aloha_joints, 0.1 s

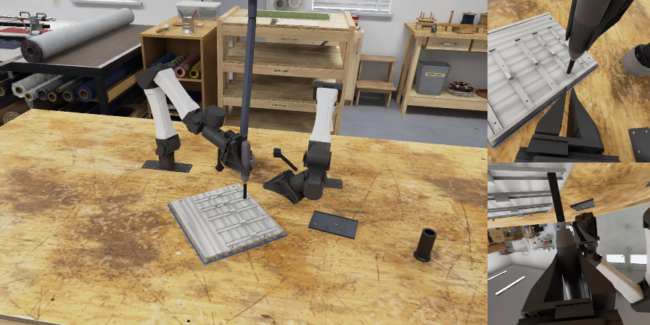R joints 62 -14 145 -24 90 0, 250 53 133, 45 84 -29, -88 47 0, 31. L joints 4 1 134 52 40 82, 263 126 89, -13 -75 -64, -99 17 0, 9. Camera 1373 222 798, -86 -14 -49, -17 99 2
[0.075, 0.009, 2.345, 0.901, 0.704, 1.424, 0.12, 1.078, -0.248, 2.532, -0.420, 1.571, 0.001, 0.41]

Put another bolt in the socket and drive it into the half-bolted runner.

[0.075, 0.009, 2.345, 0.901, 0.704, 1.424, 0.12, 1.078, -0.248, 2.532, -0.420, 1.567, -0.003, 0.35]
